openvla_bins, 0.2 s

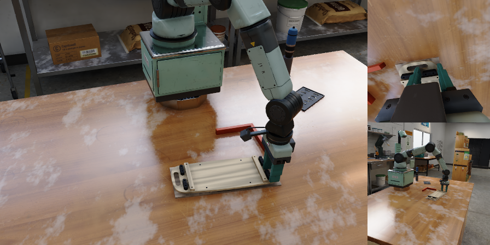R 251 140 1074, 0 80 60, 16 59 -79, 43. Camera 1541, 0 -81 -59

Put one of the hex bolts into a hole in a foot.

130 121 127 128 129 129 117
